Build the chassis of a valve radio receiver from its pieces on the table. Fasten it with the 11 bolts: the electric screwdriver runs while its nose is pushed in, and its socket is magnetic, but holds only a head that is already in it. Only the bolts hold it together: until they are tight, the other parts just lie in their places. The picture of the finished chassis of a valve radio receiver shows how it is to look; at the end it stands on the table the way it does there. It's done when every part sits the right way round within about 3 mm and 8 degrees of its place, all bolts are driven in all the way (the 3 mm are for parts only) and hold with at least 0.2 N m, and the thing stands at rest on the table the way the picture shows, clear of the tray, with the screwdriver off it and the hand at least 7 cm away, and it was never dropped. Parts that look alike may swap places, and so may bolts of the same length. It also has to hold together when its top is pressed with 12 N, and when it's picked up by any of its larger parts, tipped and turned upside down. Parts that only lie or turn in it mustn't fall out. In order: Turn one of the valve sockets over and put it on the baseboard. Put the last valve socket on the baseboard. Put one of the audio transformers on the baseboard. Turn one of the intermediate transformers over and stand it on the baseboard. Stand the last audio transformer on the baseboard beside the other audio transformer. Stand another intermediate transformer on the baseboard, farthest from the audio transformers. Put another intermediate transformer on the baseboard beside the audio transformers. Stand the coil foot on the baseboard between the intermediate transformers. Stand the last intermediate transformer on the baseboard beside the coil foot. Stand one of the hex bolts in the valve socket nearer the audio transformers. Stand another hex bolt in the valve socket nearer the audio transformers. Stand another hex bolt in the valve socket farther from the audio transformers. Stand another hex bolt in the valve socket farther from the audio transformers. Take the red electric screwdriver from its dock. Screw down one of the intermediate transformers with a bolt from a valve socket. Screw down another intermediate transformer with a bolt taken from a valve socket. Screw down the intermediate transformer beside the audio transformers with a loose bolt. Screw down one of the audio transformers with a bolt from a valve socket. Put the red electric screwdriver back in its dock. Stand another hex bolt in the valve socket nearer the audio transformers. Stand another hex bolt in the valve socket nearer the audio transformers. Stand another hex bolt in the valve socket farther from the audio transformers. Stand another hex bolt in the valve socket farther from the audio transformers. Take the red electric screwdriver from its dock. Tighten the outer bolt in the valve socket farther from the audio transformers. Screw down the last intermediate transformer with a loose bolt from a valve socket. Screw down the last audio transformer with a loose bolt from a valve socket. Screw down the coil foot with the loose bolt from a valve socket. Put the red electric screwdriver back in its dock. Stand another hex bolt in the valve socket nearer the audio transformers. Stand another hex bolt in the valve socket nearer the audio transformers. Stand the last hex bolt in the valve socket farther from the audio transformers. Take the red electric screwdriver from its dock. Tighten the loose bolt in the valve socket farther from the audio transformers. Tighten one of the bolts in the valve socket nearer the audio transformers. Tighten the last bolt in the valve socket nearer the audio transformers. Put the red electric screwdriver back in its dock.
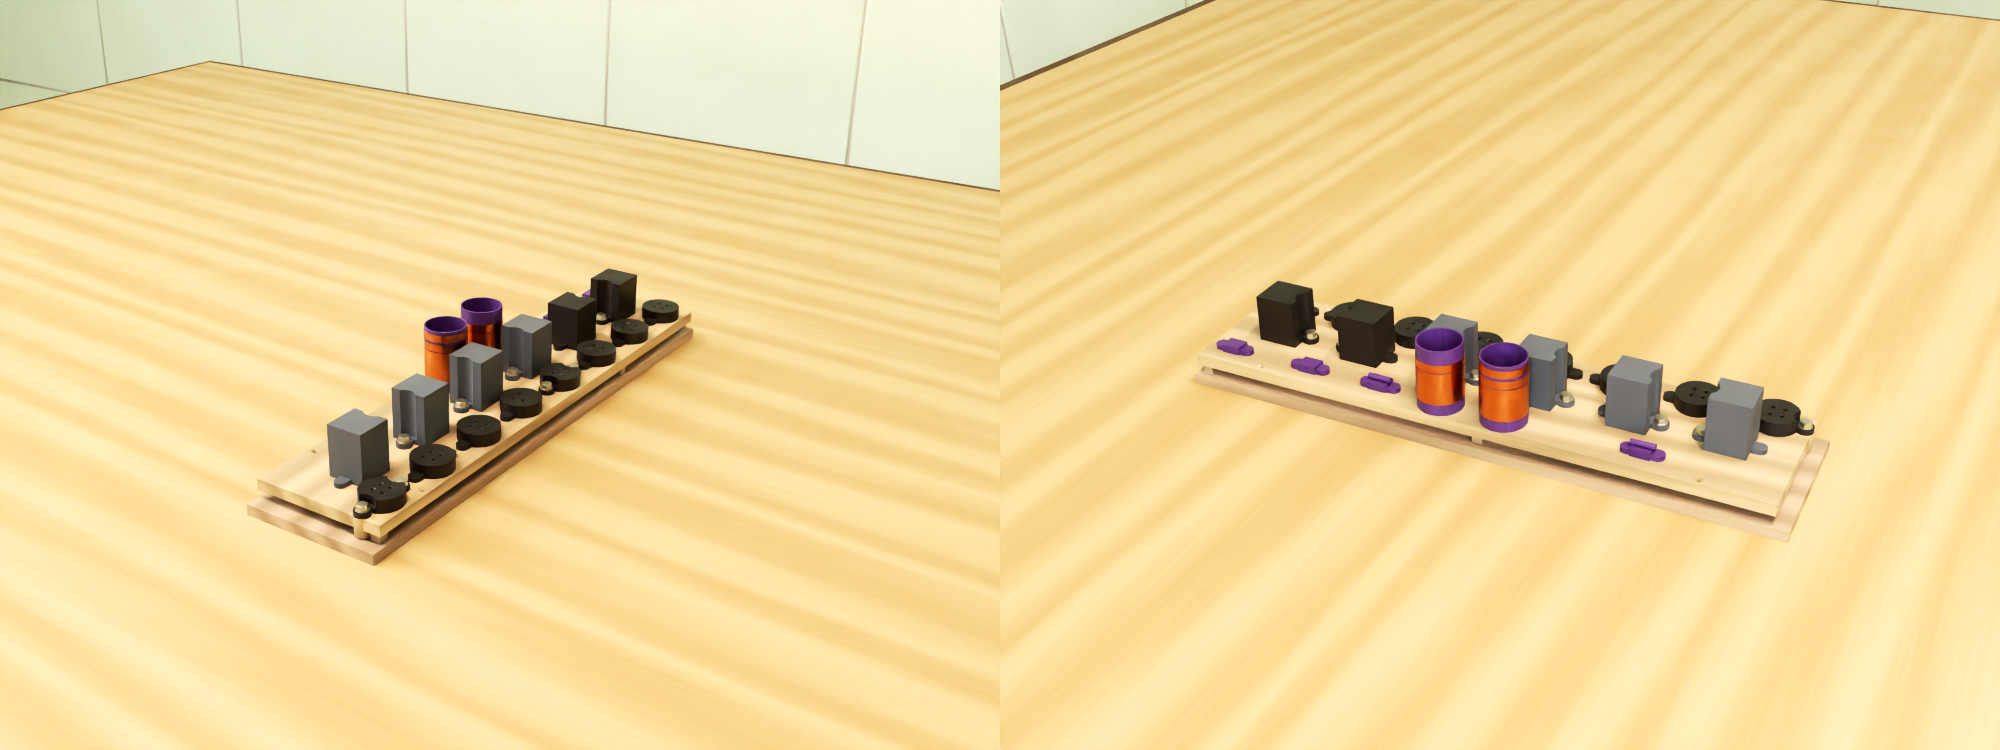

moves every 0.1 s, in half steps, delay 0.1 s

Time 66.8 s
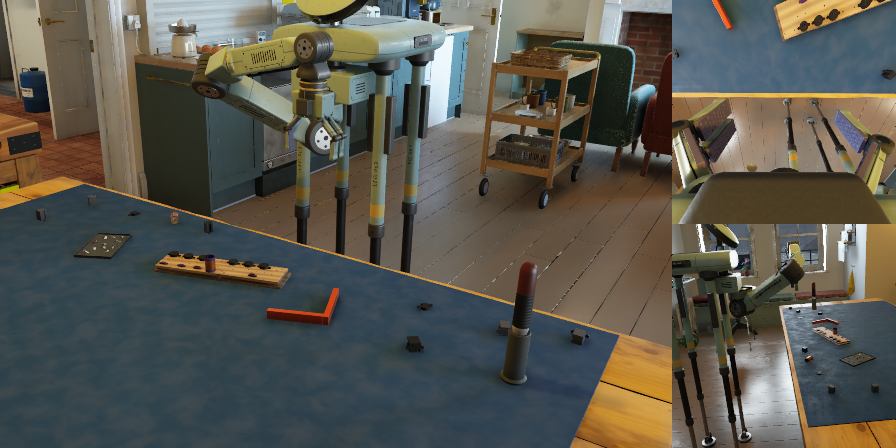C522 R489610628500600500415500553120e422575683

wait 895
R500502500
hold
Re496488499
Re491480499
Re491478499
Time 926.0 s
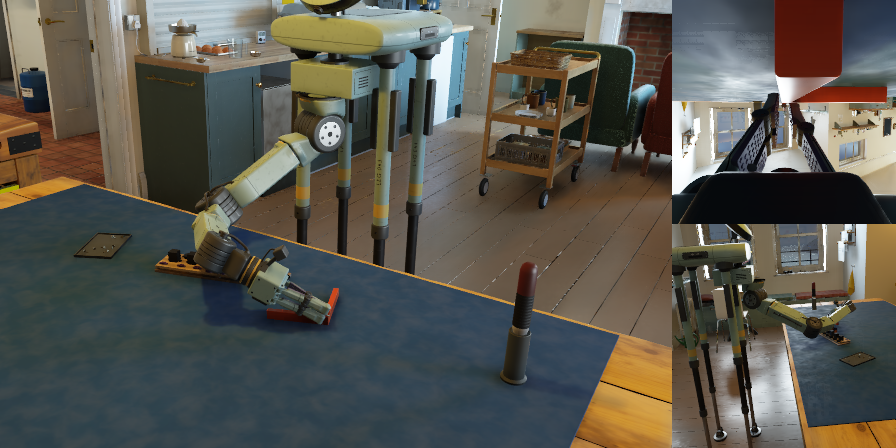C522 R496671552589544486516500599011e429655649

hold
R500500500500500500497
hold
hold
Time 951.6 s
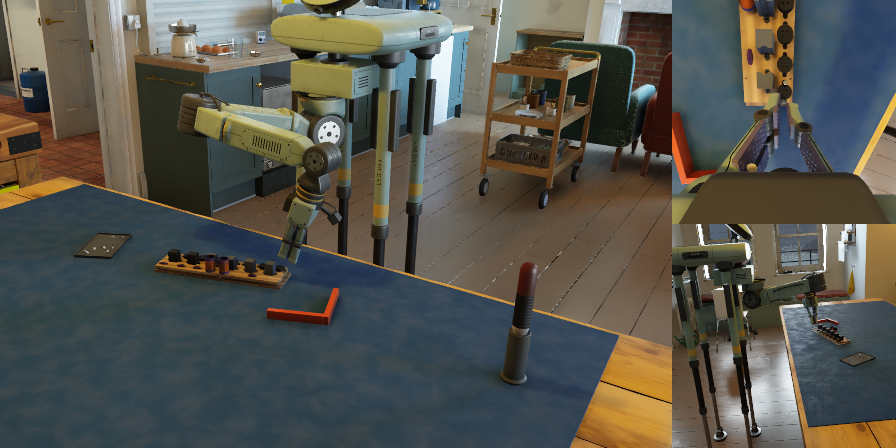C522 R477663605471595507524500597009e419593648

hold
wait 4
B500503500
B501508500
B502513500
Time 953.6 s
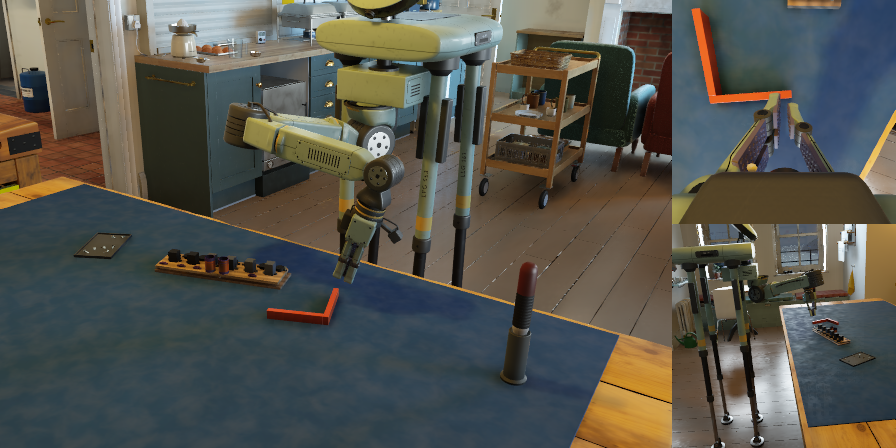C522 R511662577471595507524500597009e451592622

B505540501
B505538501
B504534500
B504531500
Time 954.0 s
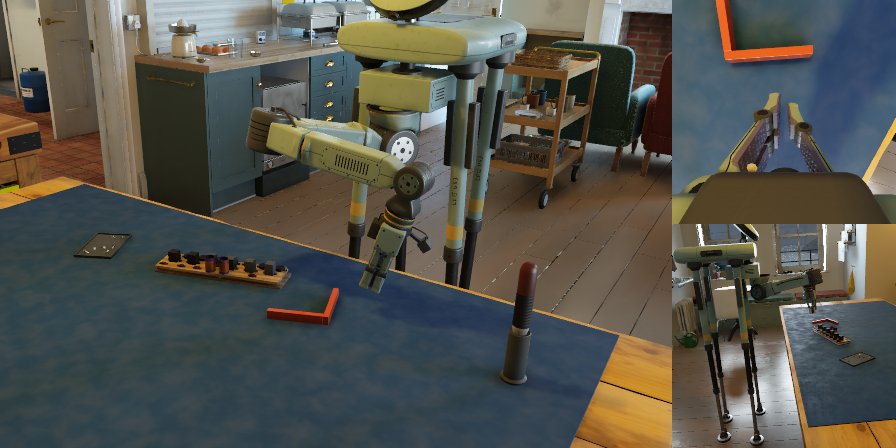C522 R525662566471595507524500597009e465592611

B503528500
B503524500
B502519500
B502515500
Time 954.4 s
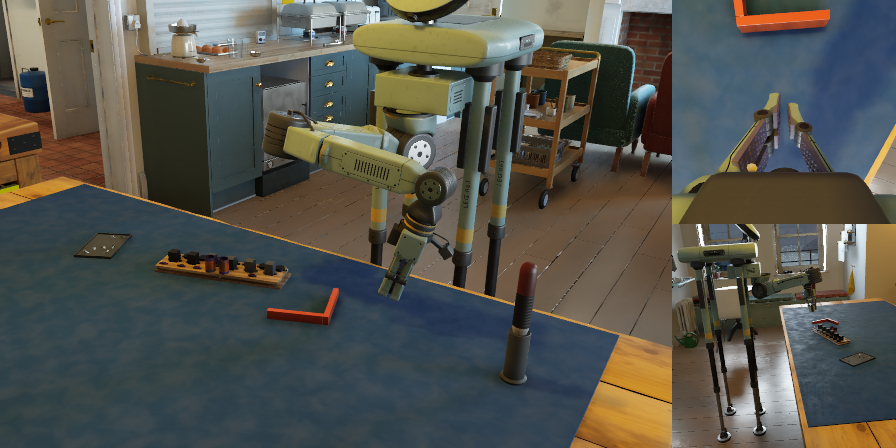C522 R534662559471595507524500597009e475592603

B501510500
hold
hold
hold
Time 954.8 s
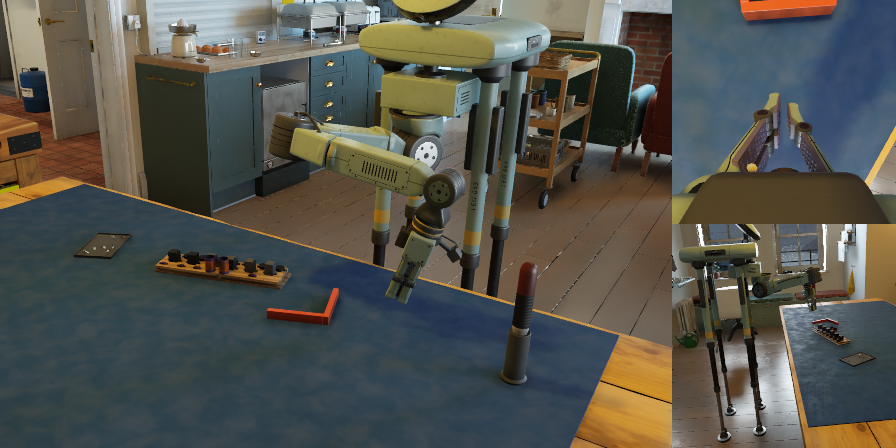C522 R537662557471595507524500597009e479592600

hold
hold
hold
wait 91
R500492500
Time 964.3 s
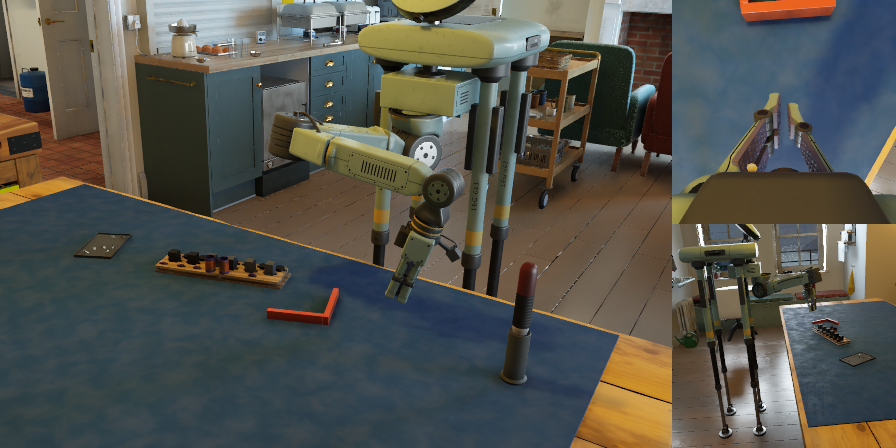C522 R537662557471595507524500597009e479592600

R502476499
R502450499
R503424503
R505408503
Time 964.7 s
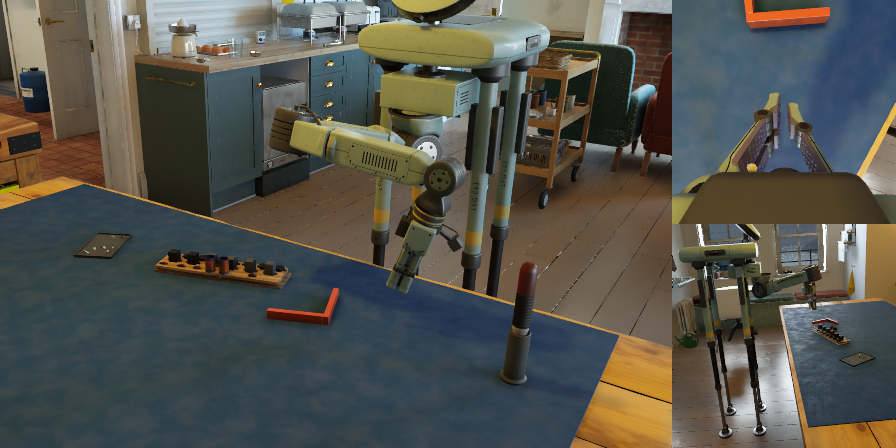C522 R537654557471595507524500597009e479590601

R508402498
R512400486499500498540
R522404470501500496540
R537420457500500494540
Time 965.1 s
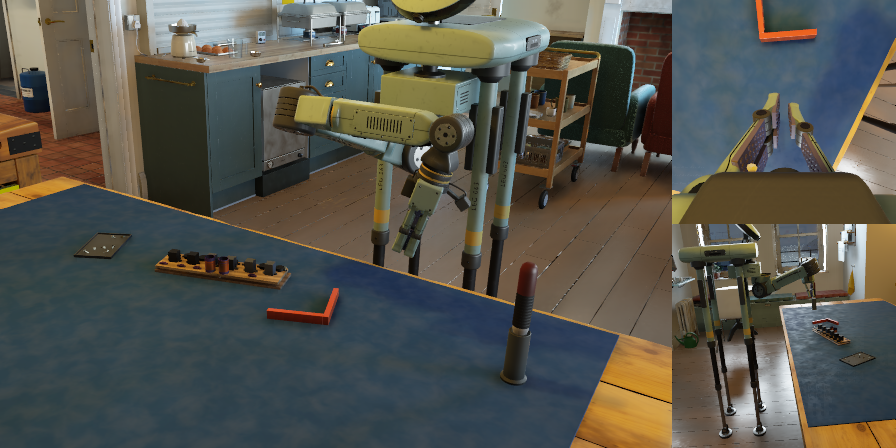C522 R539633555472596506524500597015e481579603

R554432444499500490540
R562444437497500490532
R563450433497500490500
R564454435496500489500
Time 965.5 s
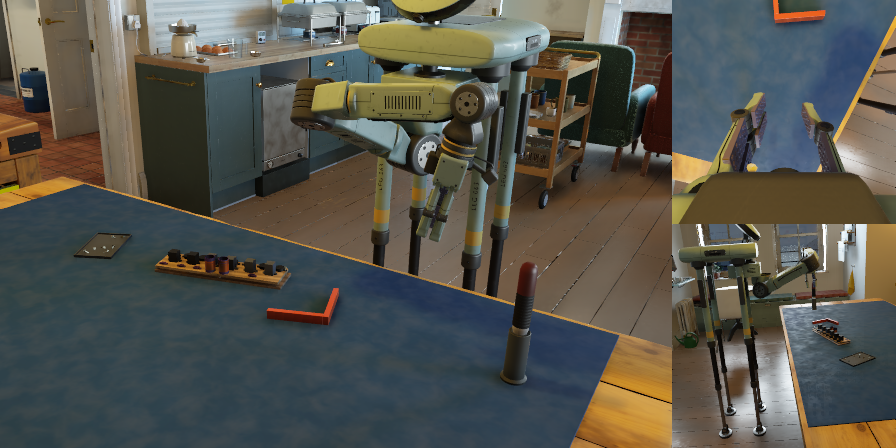C522 R551618543479598506524500597051e491574595

R568454435496500489500
R568452435496500489500
R567454433496500489500
R567456433495500489500
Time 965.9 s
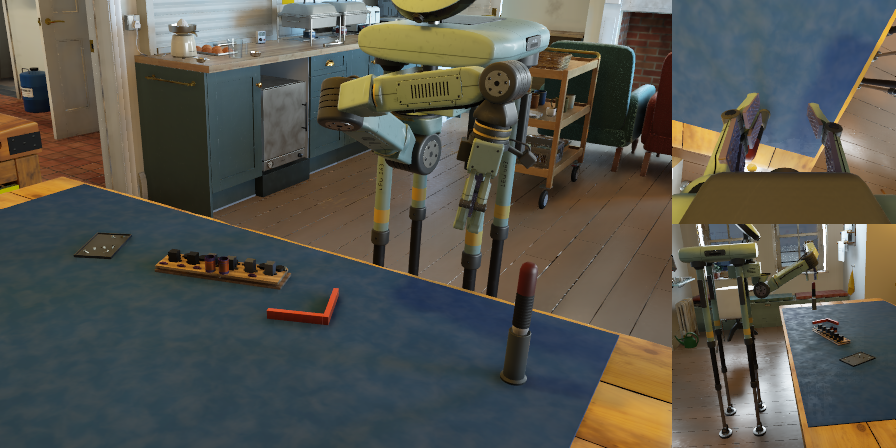C522 R565608529487599505524499597060e505571584

R569456433495500489500
R567458433495500489500
R562462435495500489500
R552482444495500491500
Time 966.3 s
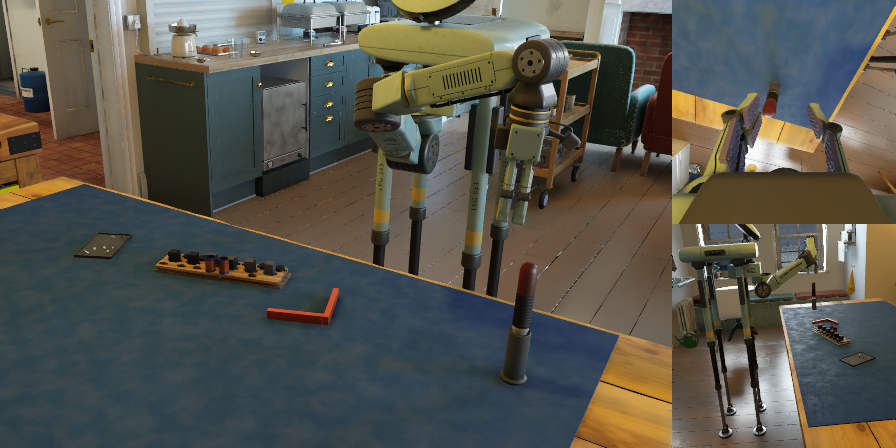C522 R580598515496600502524499597060e523570576

R538510459496500495500
R523534474497500497500
R510546486
R502550493
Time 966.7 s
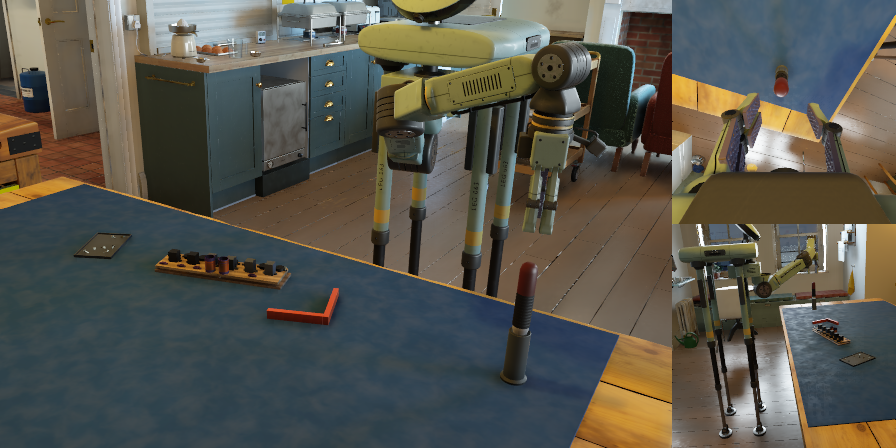C522 R587601507499600501524499597060e534572572

R499552496
R499548498
R500540500
R500528500
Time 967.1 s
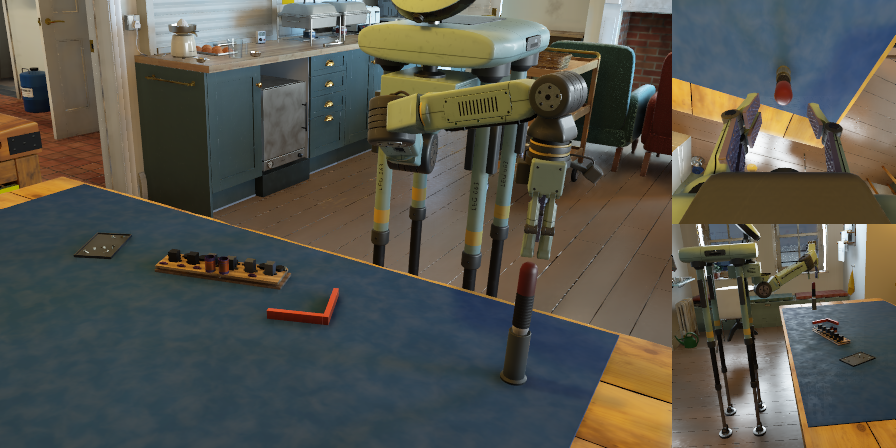C522 R587612507499600501524500597060e530576571

hold
hold
hold
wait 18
R500512500
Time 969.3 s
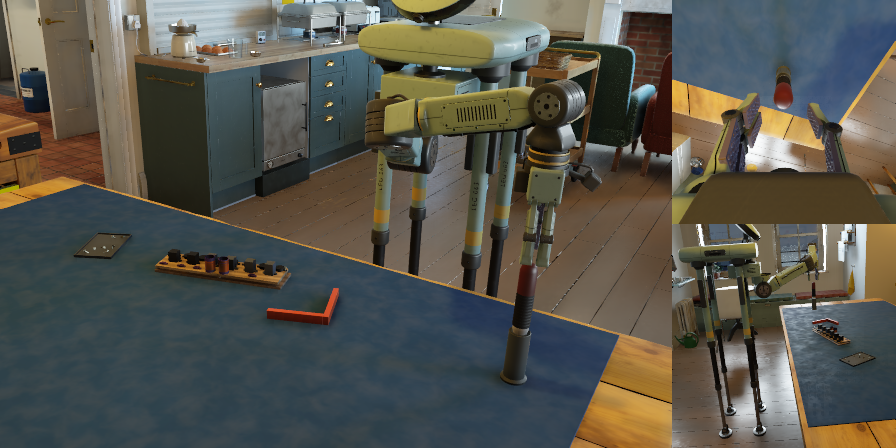C522 R587614507500600500524500597060e528578570

R498528501
R496550501
R494570502
R496582501499500498500
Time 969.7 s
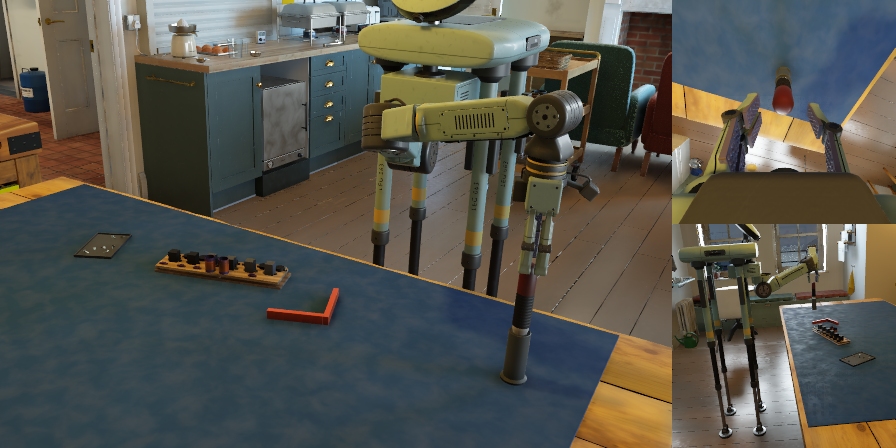C522 R587620507499600501524500597060e526581570

R500582500
R499570498
R501548498
R502526499
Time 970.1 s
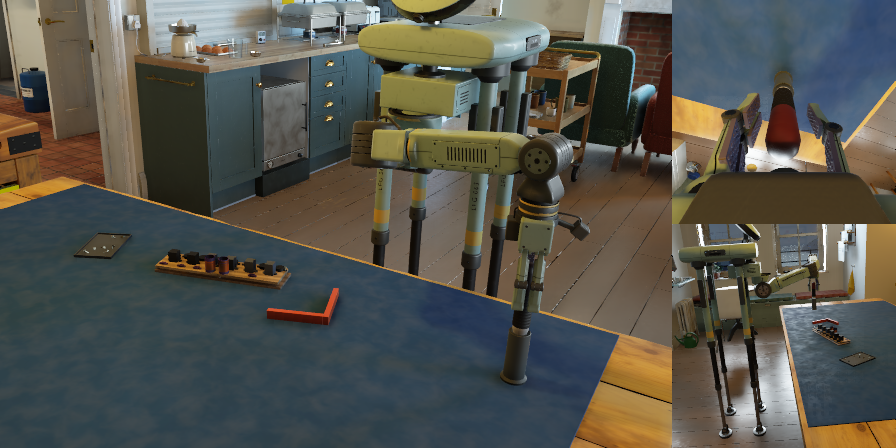C522 R586637507500600500524500597060e522588569

R500510500
hold
R500500500500500500460
R500500500500500500460
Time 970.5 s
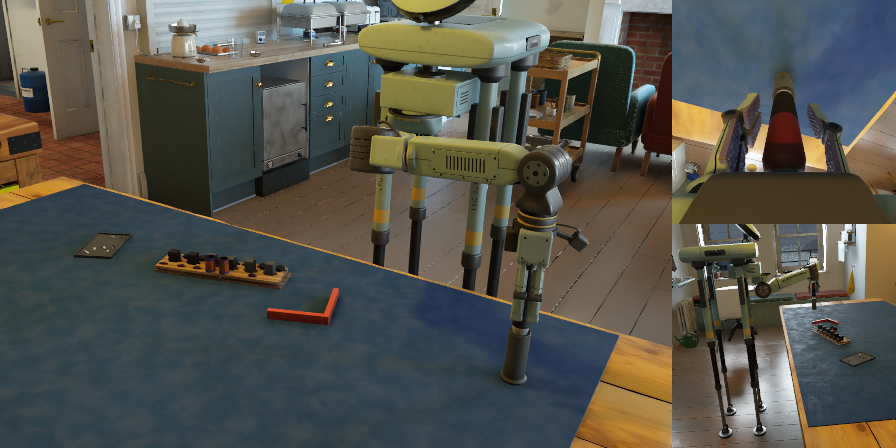C522 R586641507500600500524500597060e521590568

R500500500500500500460
R500500500500500500460
R500500500500500500460
hold
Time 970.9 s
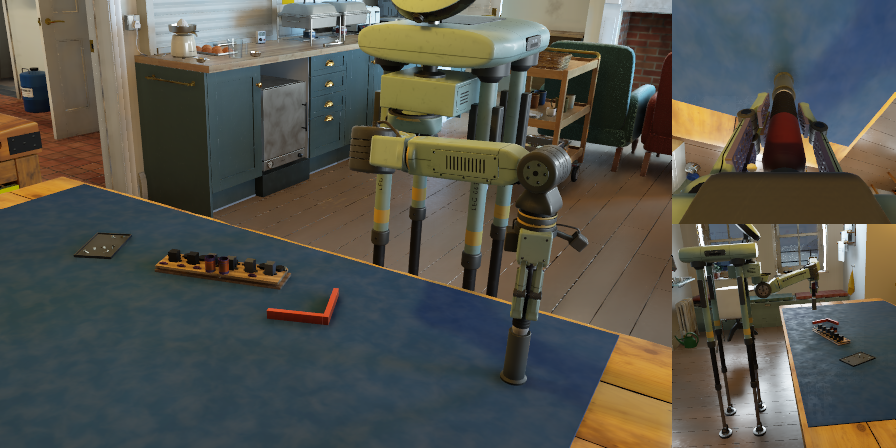C522 R586641507500600500524500597032e521590568

hold
hold
hold
hold
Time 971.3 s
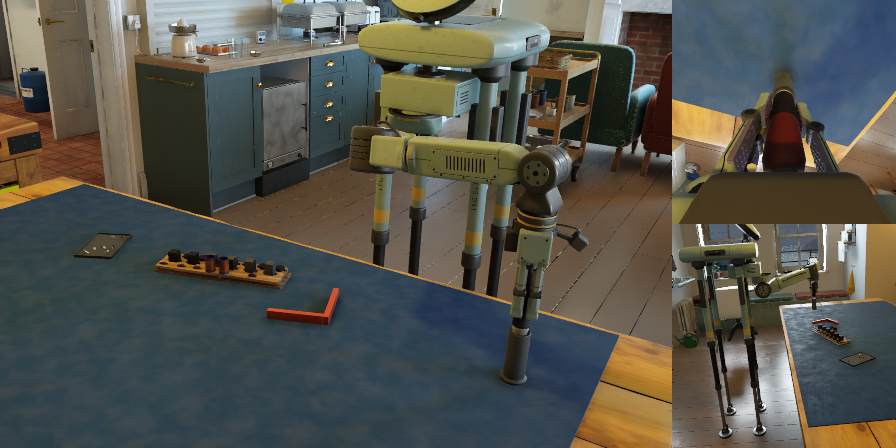C522 R586641507500600500524500597030e521590568

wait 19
R500492500
R502476501
R502454499
R499434498
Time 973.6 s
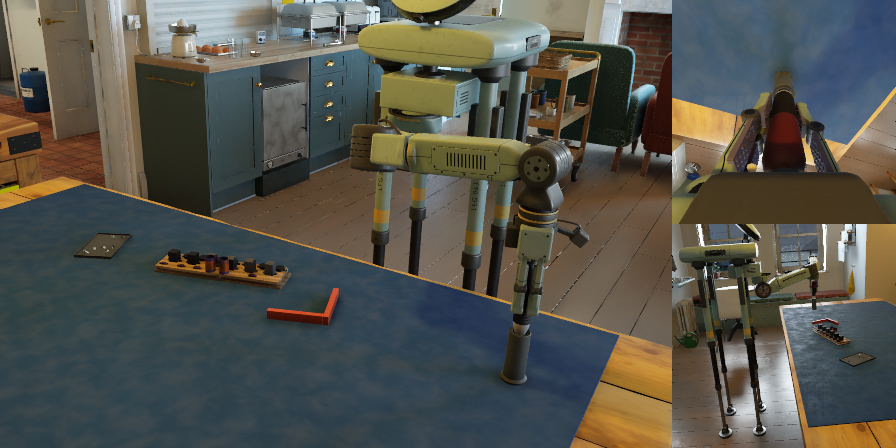C522 R587638507500600500524500597030e521589568

R498422499
R500418500
R500414500498500501500
R498406501
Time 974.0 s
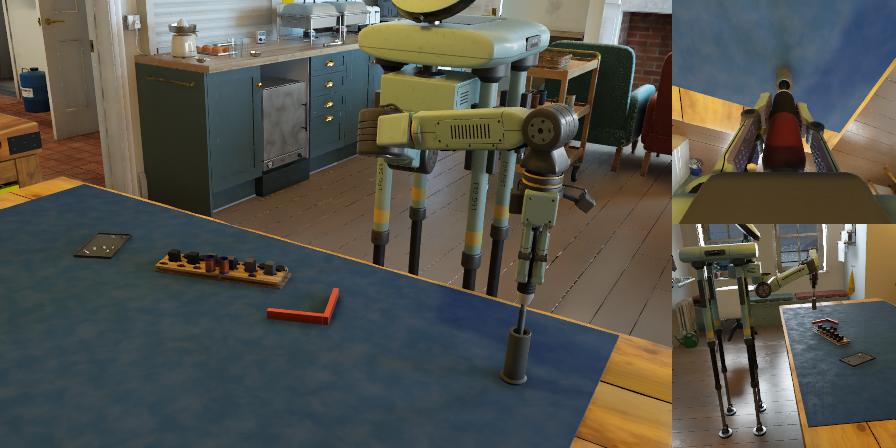C522 R586621506500600500524500597030e525582570

R485412513500508500500
R464434534500518500500
R443460553500528500500
R433486562500534500500
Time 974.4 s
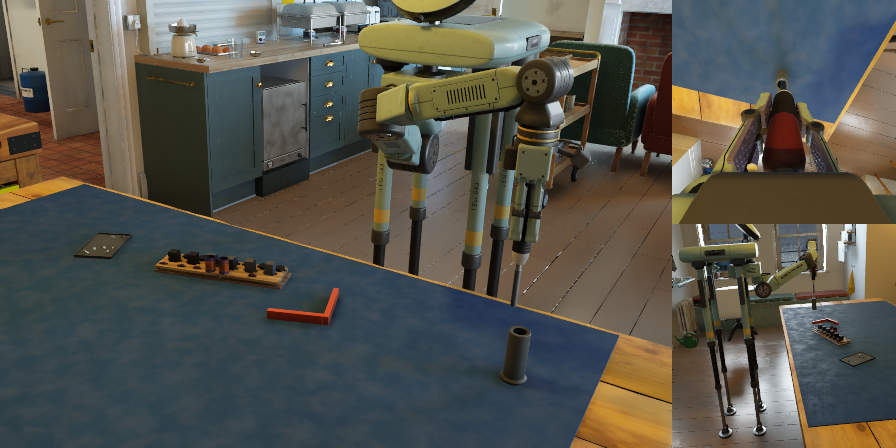C522 R581605511500600499532501595030e525574573

R426502566502538501500
R425506569502538501500
R425506569502536499500
R422504568502536499500e421500564
